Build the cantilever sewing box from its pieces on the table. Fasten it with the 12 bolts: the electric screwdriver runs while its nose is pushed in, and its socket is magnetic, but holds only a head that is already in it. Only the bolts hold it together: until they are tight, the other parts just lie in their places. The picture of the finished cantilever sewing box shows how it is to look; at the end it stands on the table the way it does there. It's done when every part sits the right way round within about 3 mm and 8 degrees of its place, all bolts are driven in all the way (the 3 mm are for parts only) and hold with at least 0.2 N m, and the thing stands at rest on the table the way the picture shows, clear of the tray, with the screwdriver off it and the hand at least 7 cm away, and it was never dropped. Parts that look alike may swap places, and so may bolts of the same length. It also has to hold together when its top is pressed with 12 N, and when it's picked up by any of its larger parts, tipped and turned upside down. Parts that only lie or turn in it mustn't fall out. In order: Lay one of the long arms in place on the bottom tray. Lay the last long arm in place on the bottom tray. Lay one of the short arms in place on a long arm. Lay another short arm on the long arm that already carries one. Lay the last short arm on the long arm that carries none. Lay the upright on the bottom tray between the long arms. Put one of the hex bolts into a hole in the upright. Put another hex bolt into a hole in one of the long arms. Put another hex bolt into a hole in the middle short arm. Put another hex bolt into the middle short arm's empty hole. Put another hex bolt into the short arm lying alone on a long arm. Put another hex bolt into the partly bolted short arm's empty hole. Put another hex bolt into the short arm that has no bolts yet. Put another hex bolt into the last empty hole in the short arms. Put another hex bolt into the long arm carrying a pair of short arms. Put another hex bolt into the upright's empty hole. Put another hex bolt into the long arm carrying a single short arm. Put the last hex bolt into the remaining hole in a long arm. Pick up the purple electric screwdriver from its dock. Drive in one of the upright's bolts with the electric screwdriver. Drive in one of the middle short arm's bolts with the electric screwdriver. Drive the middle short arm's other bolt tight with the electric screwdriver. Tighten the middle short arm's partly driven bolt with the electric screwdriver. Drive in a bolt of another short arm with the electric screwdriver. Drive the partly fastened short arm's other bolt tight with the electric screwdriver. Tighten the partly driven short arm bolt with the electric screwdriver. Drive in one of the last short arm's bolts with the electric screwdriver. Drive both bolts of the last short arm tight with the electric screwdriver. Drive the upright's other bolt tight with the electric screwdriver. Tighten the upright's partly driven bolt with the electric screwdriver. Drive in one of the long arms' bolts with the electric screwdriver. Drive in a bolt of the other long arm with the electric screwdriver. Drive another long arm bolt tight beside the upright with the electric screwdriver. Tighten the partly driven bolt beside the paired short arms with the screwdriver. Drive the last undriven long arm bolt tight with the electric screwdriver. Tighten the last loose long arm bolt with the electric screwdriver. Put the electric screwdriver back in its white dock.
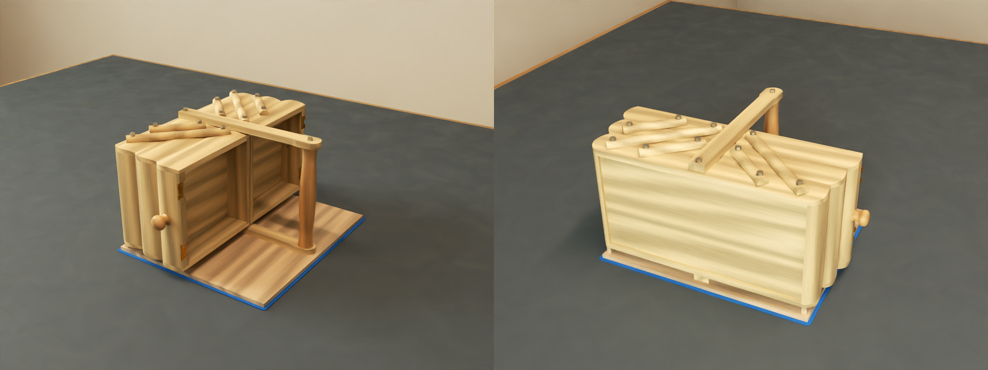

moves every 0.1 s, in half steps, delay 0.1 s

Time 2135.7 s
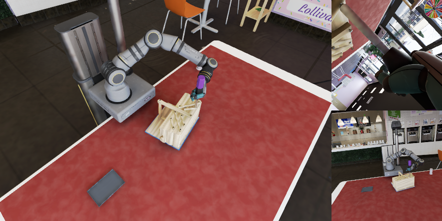C552 R535670406412511454547508412000t531555586i516529561m505528560e492636468

R495486503
R489478504m501510487
R480480508
R472486512
R477494511
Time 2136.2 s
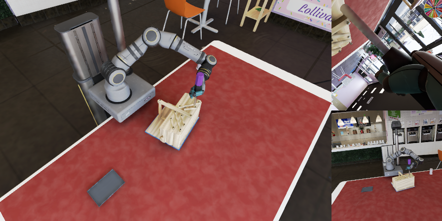C552 R533667407412511454547508412000t531555586i516529561m505528561e490633469

R486498507
hold
hold
Rm500510486
hold
hold
Rm499510486
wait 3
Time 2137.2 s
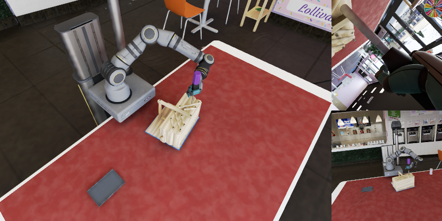C552 R531667408412511454547508412000t531555585i516529561m504528560e487631470

hold
hold
hold
hold
hold
Ri501508481m501509486
hold
hold
hold
hold
hold
hold
hold
Rm500510486
hold
hold
hold
hold
hold
hold
hold
Rt498507495
hold
Rm499510486
hold
hold
hold
Rt497506496
Ri502508482
Rm501510486
hold
hold
hold
Rt498506497
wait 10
Rm500510487
hold
hold
hold
hold
hold
hold
R497498497
R485498492m499509486
R475498486
R464496479
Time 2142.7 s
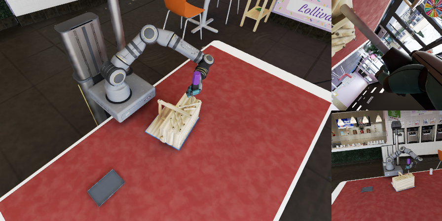C552 R529667408412511454547508412000t531555586i516529561m504528560e487631470

R460496476
R466498480
R475502486
R487506493m500510486
R493506496
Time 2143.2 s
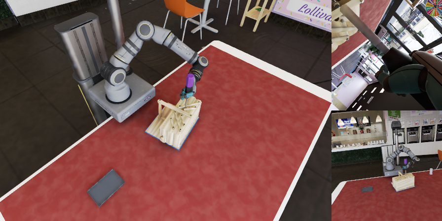C552 R522667404412511454547508412000t531555586i516529561m504528560e483626471

R497506497
R499504498m501510486
R499504498
R499504498
R499504498
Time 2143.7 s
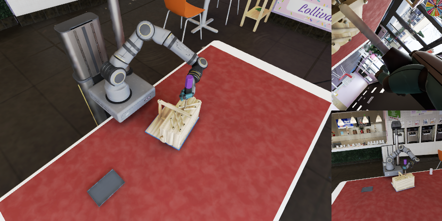C552 R522668404412511454547508412000t531555586i516529561m505528560e483626471

R499504498
R499504498t497506497
R497506497500500500500
hold
Ri501508481
hold
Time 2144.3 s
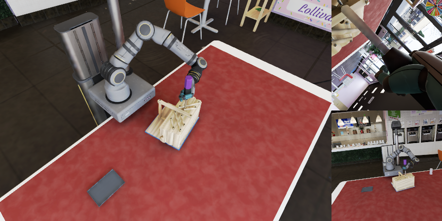C552 R521669403412512454547508412000t531554586i516529561m505528560e483626471

R501502496t497506496
hold
R503502497
R503502495
R503502495t498506496m500510487
R504502493
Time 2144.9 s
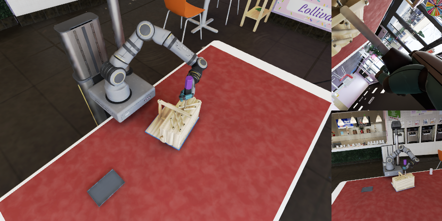C552 R522669403412512454547508412000t530555586i516529561m505528560e483626471

hold
R504502493
R502502492
R504502493i502508482
R504502493
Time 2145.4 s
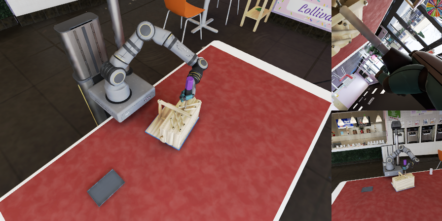C552 R522669402412512454547509412000t530555586i516529561m504528561e483626470

R504502493m500509486
hold
Rt498507496
hold
hold
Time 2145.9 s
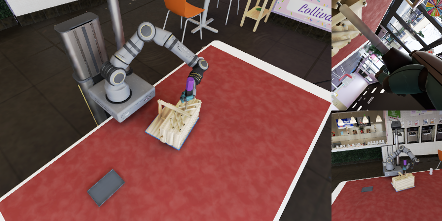C552 R523670401412511454547508412000t531555586i516529561m504528560e484627470

R498498500
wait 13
Ri502508482m501509486
hold
hold
hold
hold
hold
hold
hold
hold
hold
Rm500510486
hold
hold
hold
hold
hold
hold
hold
Rt498507495m499509486
hold
hold
hold
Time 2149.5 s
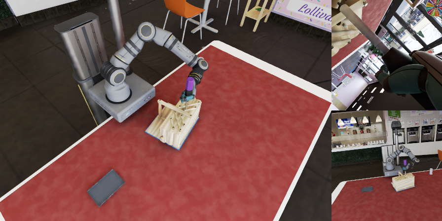C552 R523670402412511454547508412000t531555585i516529561m504528560e484627470

Rt498507496
hold
Rm500510486
hold
hold
Rm501510486
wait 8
R498500500t497507496
hold
R496502499
Rm500510486
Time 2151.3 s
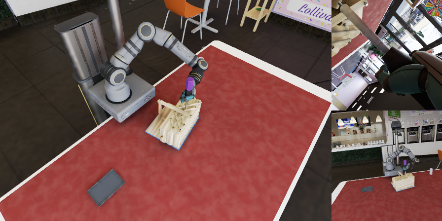C552 R522670402412511454547508412000t531555586i517529561m505528560e484627470

hold
Ri501508482
hold
hold
hold
hold
Rm499510486
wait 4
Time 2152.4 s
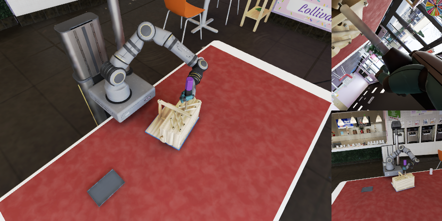C552 R522670402412512454547508412000t531555586i516529561m504528560e484627470

Rm500510486
hold
Rm501510486
hold
hold
hold
hold
hold
hold
hold
hold
Ri502508481
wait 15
Ri502508482
hold
hold
hold
hold
hold
Rm500510487
hold
hold
hold
hold
hold
hold
hold
hold
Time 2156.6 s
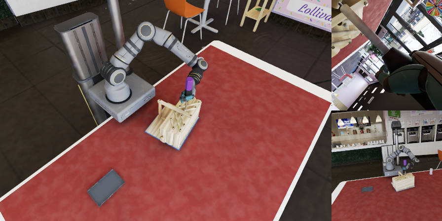C552 R522670402412512454547508412000t531555586i516529561m505528561e484627470

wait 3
R499502496
hold
R499504496m500509486
R499506498
R499508498
hold
hold
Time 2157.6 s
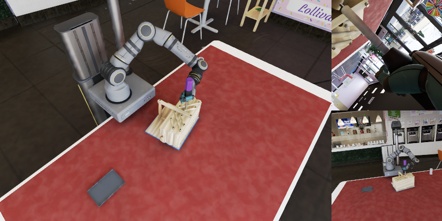C552 R522671402412512454547508412000t531555586i516529561m505528560e484627470

hold
hold
hold
hold
hold
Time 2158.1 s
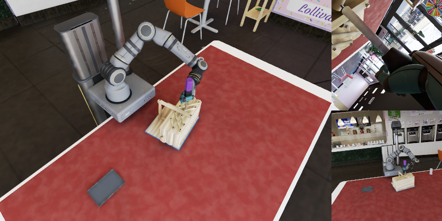C552 R522671402412512454547508412000t531555586i516529561m505528560e484627470

hold
hold
hold
hold
Ri501508482
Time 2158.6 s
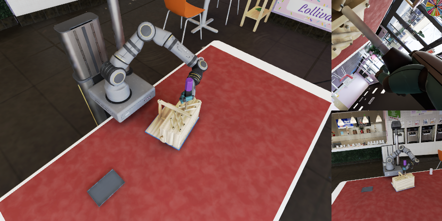C552 R522671402412512454547508412000t531555586i516529561m505528560e484627470

hold
R500498498
R500496498
R500496498
R500496498
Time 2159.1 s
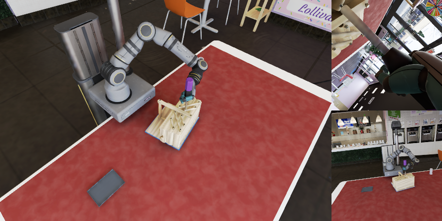C552 R522671402412512454547508412000t531555586i516529561m504528560e484627470

hold
hold
hold
hold
hold
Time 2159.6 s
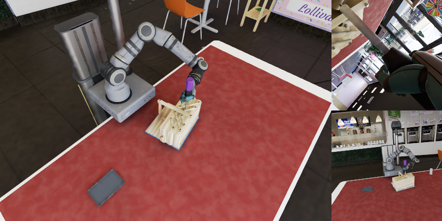C552 R522670402412511454547508412000t531555586i516529561m505528560e484627470

hold
hold
Ri502508482
hold
hold
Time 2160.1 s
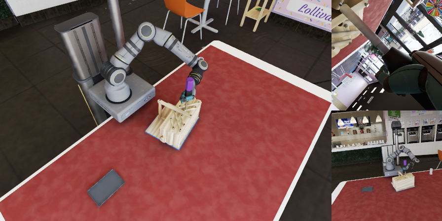C552 R522670402412511454547508412000t531555586i516529561m505528560e484627470

hold
hold
hold
hold
hold
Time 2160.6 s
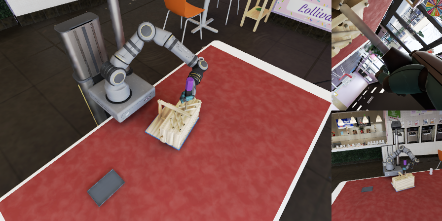C552 R522670402412511454547508412000t531555586i516529561m505528560e484627470

hold
hold
hold
hold
hold
hold
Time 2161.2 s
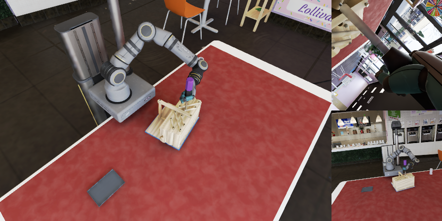C552 R522670402412511454547508412000t531555586i516529561m505528560e484627470

hold
hold
hold
hold
hold
hold
hold
Rt497506496
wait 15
Rt498507496
hold
hold
hold
hold
R499500498
hold
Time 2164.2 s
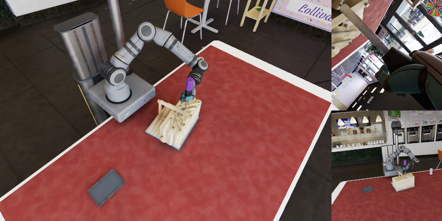C552 R522670402412511454547508412000t531555586i516529561m505528560e484627470

R499502498
R499504498
R499506498
R499508498e504510507
R499508498
hold
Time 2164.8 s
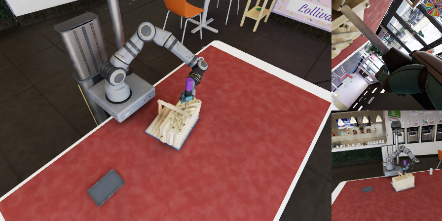C552 R522671402412512454547508412000t531555586i516529561m505528560e484627470

hold
hold
hold
hold
hold
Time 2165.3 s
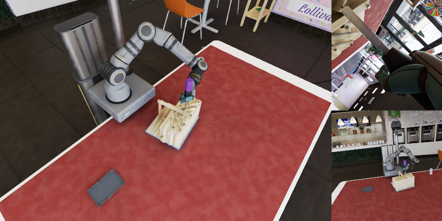C552 R522671402412512454547508412000t531555586i516529561m505528560e484628471

Rm501510487
hold
R500504498
hold
hold
